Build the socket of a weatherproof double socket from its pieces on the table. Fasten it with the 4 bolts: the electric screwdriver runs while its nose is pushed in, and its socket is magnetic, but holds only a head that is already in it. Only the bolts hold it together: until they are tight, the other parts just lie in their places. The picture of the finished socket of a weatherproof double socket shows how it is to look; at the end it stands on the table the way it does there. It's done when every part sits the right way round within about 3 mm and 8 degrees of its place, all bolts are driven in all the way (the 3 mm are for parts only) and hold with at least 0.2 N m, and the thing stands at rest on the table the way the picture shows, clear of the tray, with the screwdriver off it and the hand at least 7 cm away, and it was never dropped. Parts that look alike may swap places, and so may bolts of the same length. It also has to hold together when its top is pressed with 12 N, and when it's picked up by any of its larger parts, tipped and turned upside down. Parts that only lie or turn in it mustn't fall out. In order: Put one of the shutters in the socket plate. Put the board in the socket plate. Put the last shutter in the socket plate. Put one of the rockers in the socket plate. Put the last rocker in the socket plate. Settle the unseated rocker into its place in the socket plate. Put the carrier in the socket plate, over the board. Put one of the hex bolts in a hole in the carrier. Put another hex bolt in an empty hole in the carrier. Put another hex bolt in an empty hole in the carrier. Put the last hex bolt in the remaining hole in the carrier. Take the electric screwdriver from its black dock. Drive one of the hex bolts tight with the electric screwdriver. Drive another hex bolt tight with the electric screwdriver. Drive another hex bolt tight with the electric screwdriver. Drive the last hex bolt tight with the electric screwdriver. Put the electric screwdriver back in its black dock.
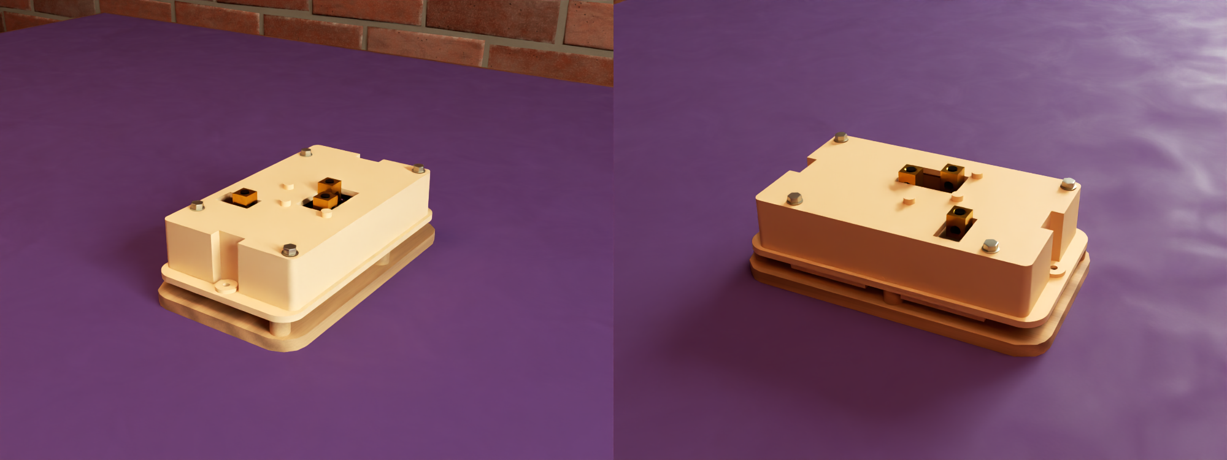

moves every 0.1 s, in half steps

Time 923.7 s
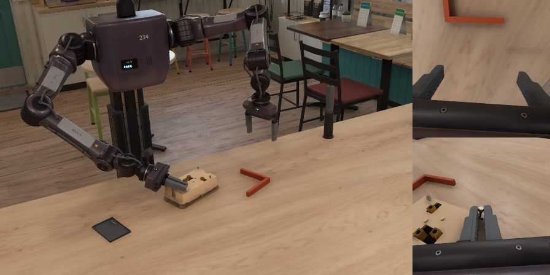C524 R469707618592531475473502404008e347637642 L540688675501600500430500572109e543591743

hold
R500500500500500500500
hold
hold
R497500501
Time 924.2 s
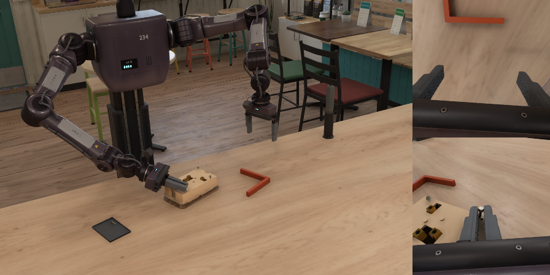C524 R469707618592531475473502404008e347637642 L540689675501600500430500572109e543591743

hold
hold
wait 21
R499498502501500503500
R499496502
R498498504501500503500
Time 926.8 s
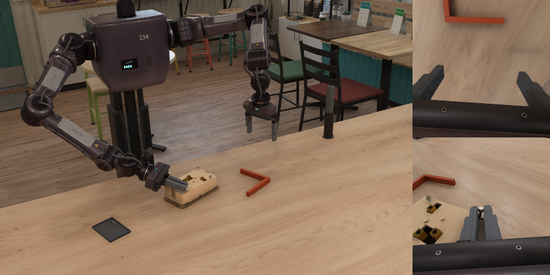C524 R469707618591532475473502404008e347637642 L540689675501600500430500572109e543591743

hold
R497502501
R497506501
R497510501
R497512501
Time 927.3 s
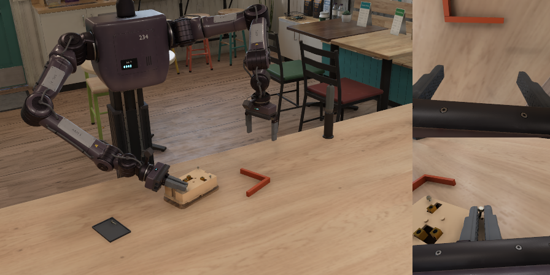C524 R469707618592531475473502404008e347637642 L540688675501600500430501571109e543591743

hold
R500500500500500500500
hold
hold
hold
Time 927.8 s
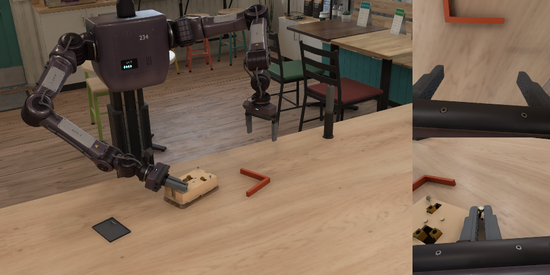C524 R470707618592531475473502404008e347637642 L540689675501600500430500572109e543591743

hold
hold
hold
hold
hold
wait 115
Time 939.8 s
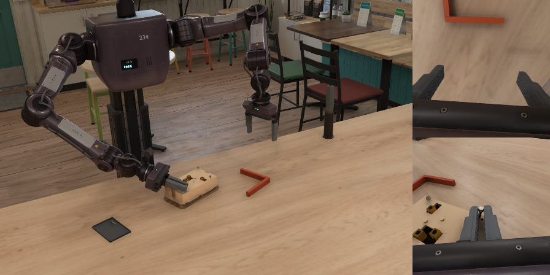C524 R470707618592531475473502404008e347637642 L540689675501600500430500572109e543591743

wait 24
R497496501
R499492502
R500490500497500501500
R498492499495500502500
R497496501495500502500
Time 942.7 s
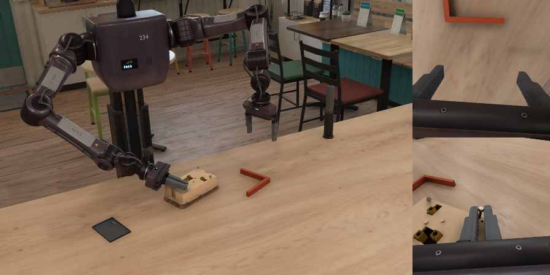C524 R470706618591532474473500404008e347637642 L540689675501600500430500572109e543591743

R497498501495500502500
R497498501493500501500
R499498502493500501500
R499498502495500502500
R497498501495500502500
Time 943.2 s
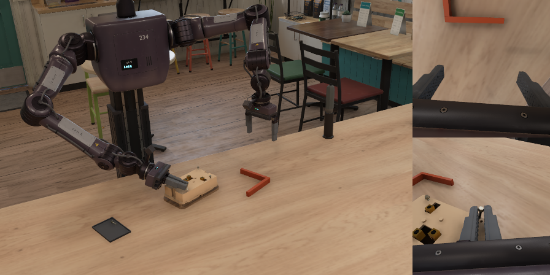C524 R470705618591532473473494404008e347637641 L540689675501600500430500572109e543591743

R497498501495500502500
R496500503495500502500
R497500501495500502500
R497498501493500501500
R497498501493500501500
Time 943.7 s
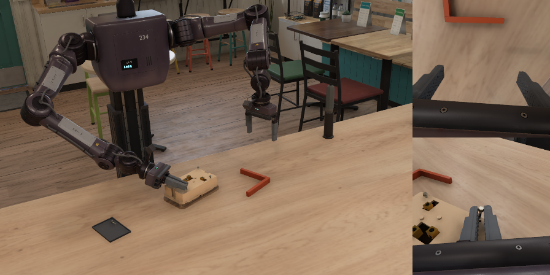C524 R469705617590531471473488404008e347637641 L540689675501600500430500572109e543591743

R498498504495500502500
R499498502495500502500
R497498501495500502500
R497500501495500502500
R497498501495500502500
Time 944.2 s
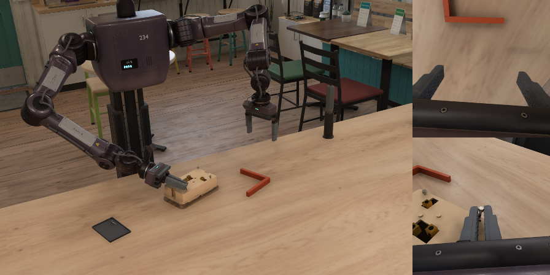C524 R469705618590531469473483405008e347637641 L540689675501600500430500572109e543591743

R497500501495500502500
R497500501495500502500
hold
R497500501498500499500
hold
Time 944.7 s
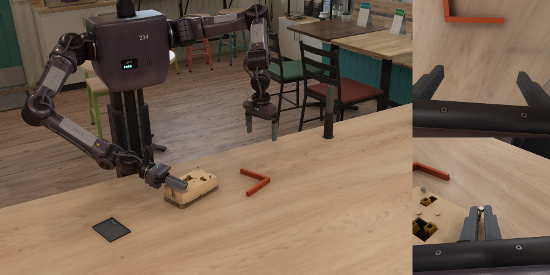C524 R469706618589531468474479406008e348637641 L540689675501600500430500572109e543591743

hold
R499500502
hold
hold
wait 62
R496498503
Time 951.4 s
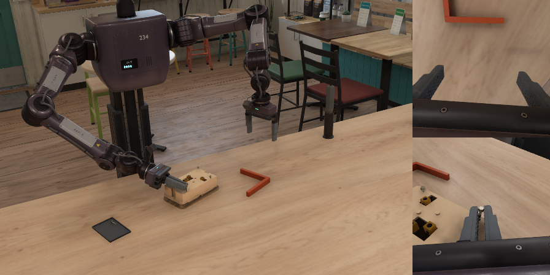C524 R469706618590531468474479406008e348637642 L540689675501600500430500572109e543591743

hold
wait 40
R497500501
R497502501503500499500
R499504502
R499504502
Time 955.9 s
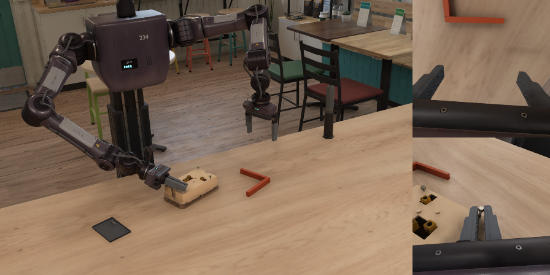C524 R469707618590531468474480406008e348638642 L540689675501600500430500572109e543591743

R499506502
R497506501
R497508501
hold
R500500500500500500500
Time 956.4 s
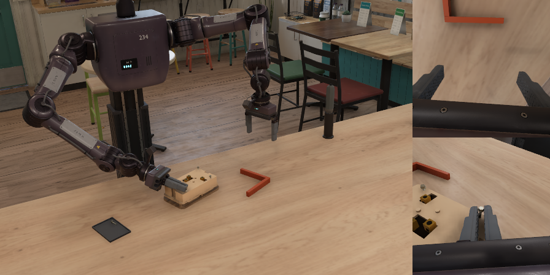C524 R469707618590530468473480406008e348638642 L540688675501600500430501572109e543591743

hold
hold
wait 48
R497500501
hold
hold
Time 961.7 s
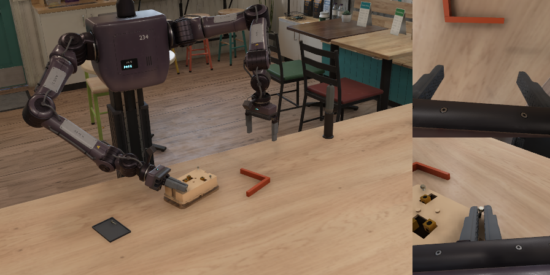C524 R469707618590530468473480406008e348638642 L540689675501600500430500572109e543591743

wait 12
R497498501
hold
R497496501500500500514
R497496501500500500507
R499496502
hold
hold
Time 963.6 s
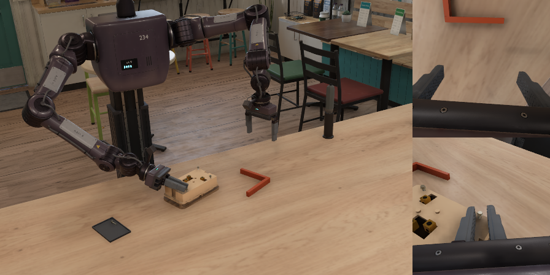C524 R469707618590530468473480406015e348638642 L540689675501600500430500572109e543591743

hold
R495494502
R486486506
R477474508
R476460507
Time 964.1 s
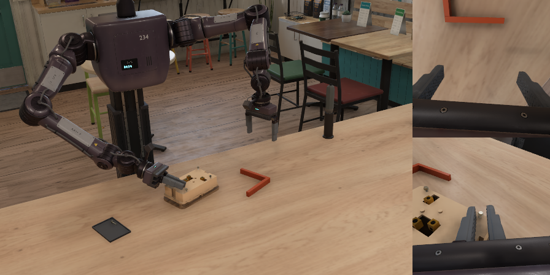C524 R467704619590530468473480406015e345636642 L540689675501600500430500572109e543591743

R481454506
R488464505
R494476503
R496488503
hold
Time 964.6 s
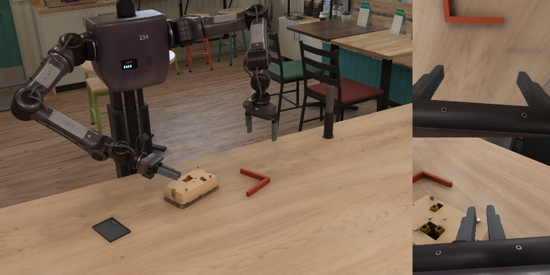C524 R464696619590530468474480406015e339631642 L540689675501600500430500571109e543591743

hold
hold
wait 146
R496500500505502498503
R490502497514506499500
R481504492530512498500
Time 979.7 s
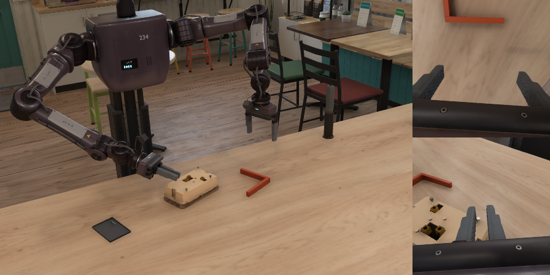C524 R463697619589532468470488405018e339631642 L540689675501600500430500572109e543591743

R474506489545518497500
R469508486555522495496
R466508487557526494500
R465506486559528495500e482484504
R466508484559530495506
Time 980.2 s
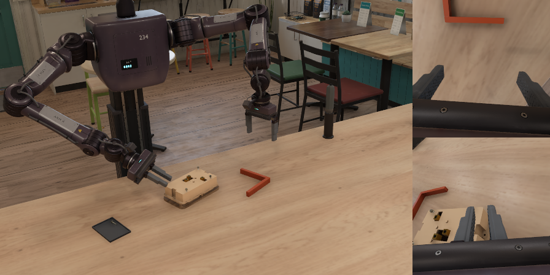C524 R454699614583545468450538422015e332628644 L540688675501600500430500572109e543591743

R467508485556532496500
R466508487555534495500
R465506486555536495500
R466506487555536495500
R467508485552538496500
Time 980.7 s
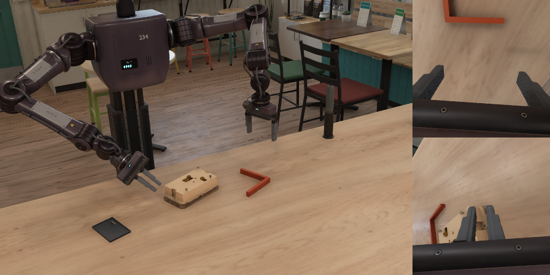C524 R445702610575559470434570471014e327626646 L540689675501600500430500572109e543591743

R466508484551540498500
R466506484549542497500
R466506484549544497500
R465508486549546497500
R465506486547548498500e500492496
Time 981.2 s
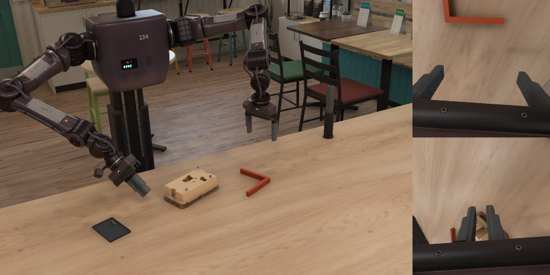C524 R436704606564571471438570534014e325625648 L540689675501600500430500572109e543591743

R466506487544548498500
R467506485542550498500
R465508486540552497500
R464506487539552498500
R465504486539552498500
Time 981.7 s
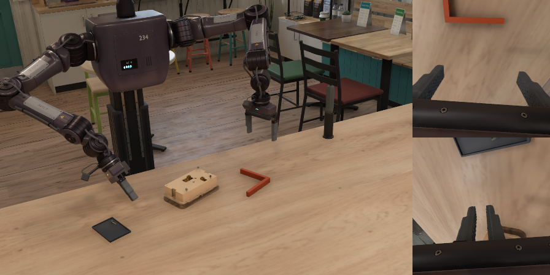C524 R427706601552581473468548582014e324624647 L540688675501600500430500572109e543591744

R467506485537554499500
R466508487535556498500
R466506487532556499500
R463506485531558501500e514500491
R465506486530560500500
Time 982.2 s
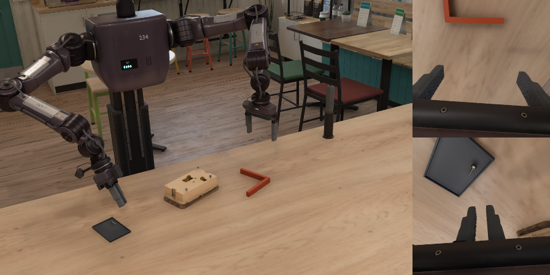C524 R417708597539589476519518596014e326624647 L540688675501600500430500572109e543591743

R466508487527560501500
R467510489525558500500
R470514488521552500500
R476522490515542501500
R485526494511526501500
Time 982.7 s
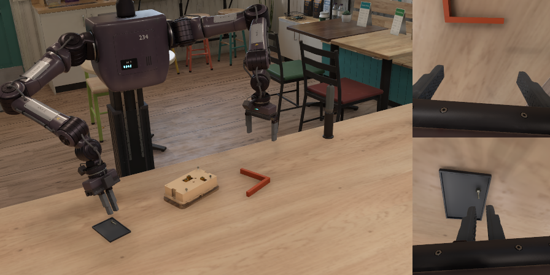C524 R410713593527594478562500579014e328627646 L540689675501600500430500572109e543591743

R492524498504512500500
R496518503
hold
hold
hold
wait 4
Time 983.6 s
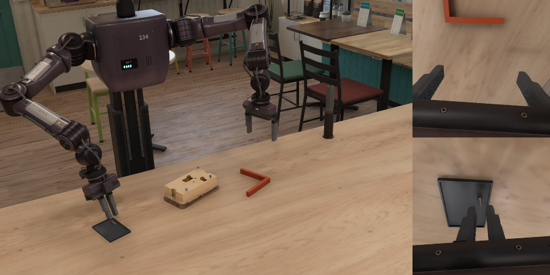C524 R409716593527594478564500577014e329628646 L540689675501600500430500572109e543591743

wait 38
R497502501
R494510499
R493516501
R495514502
R499508502499500502500
